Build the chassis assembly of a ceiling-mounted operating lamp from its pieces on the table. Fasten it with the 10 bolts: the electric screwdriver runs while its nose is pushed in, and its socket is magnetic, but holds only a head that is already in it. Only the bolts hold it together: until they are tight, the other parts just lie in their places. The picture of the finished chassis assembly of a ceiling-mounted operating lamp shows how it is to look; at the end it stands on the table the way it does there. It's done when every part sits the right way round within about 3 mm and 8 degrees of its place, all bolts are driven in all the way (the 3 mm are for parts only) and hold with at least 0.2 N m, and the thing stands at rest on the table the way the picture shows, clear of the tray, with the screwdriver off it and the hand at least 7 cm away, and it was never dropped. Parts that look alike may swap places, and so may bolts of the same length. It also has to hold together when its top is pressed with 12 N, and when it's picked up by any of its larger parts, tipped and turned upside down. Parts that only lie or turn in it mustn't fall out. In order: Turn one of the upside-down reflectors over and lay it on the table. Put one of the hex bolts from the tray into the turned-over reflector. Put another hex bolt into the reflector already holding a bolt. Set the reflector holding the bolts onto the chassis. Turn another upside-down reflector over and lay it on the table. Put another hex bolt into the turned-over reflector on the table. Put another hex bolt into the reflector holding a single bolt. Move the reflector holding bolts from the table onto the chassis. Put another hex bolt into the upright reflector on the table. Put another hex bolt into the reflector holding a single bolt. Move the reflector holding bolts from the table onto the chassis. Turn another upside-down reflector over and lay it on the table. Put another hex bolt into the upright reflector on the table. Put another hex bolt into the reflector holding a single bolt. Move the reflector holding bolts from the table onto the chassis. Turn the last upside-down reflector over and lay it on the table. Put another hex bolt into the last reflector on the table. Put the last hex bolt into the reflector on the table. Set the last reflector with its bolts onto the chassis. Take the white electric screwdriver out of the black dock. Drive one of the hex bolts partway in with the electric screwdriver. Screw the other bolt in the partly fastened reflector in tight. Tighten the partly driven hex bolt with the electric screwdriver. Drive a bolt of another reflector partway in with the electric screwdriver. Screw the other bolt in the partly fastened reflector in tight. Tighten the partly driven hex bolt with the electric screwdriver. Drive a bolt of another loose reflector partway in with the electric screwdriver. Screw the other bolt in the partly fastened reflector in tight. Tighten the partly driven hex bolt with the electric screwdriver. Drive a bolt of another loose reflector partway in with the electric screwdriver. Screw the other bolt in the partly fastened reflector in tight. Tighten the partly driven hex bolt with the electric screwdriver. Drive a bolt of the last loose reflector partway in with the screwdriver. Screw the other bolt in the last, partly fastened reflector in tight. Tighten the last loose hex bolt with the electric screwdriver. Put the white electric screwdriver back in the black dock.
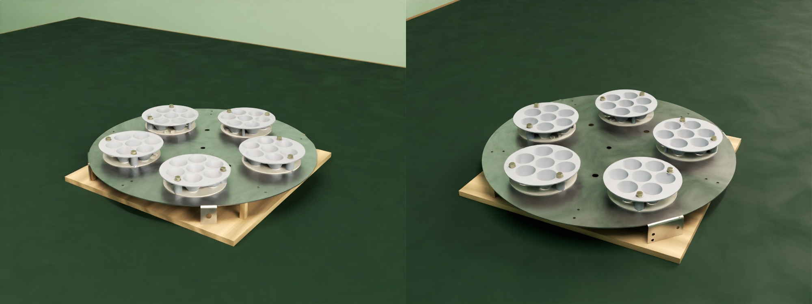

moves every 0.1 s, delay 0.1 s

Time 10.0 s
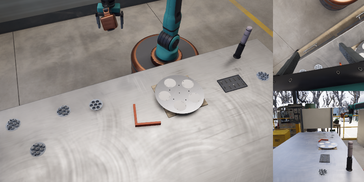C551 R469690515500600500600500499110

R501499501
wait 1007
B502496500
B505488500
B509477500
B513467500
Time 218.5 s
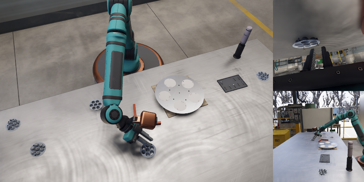C551 R521748376575560471537499593027

R499492496506510513508
R498499495507512515500
R497501495508513515509
R497500495508513515500
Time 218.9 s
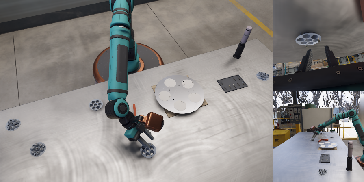C551 R520746374559573467550498587044

R497499495508512515508
R497500496509512514500
R498500497510512514508
R498500497511513513500
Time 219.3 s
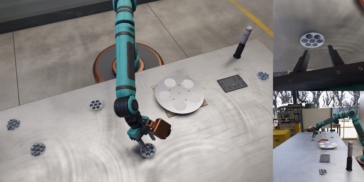C551 R519747372541586469563499578060

R498500497511513513509
R497499497511513513500
R497499497511513513508
R497499498512512512500
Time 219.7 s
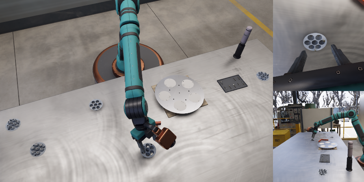C551 R519747370522595476574499567077

R497499499513512511507
R498499499513512510500
R499499499512511509505
R499498500510509507500
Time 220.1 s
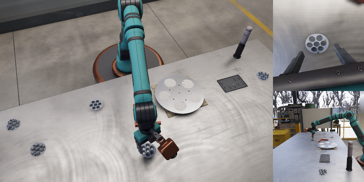C551 R518747370509599488583500556089

R499498500509507506500
R499498501506505504500
R500499500504504503500
hold
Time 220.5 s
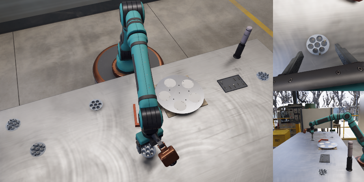C551 R518747370501600498588500548089

R500498501501501501504
R499498501501500500500
hold
R499499501500500500497
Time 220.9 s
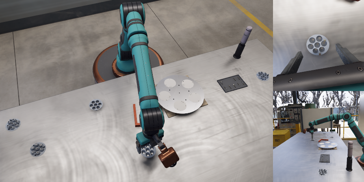C551 R518747370500600499588500548093

hold
hold
hold
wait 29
R499500501500500500496
